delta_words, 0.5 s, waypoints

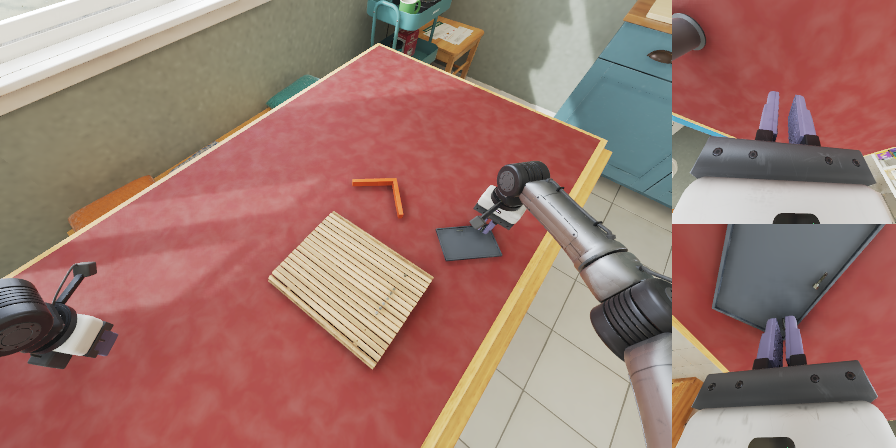R 396 649 409, -3 100 -4, -74 0 67, 8. L -421 549 99, 0 100 0, 99 0 -15, 16. Base. Head 0 58. Camera 679, 0 84 54, 100 0 0

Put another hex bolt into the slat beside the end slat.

R left 13 down 14 near 15 cw 1 open 10 L right 0 B500500500 E499500
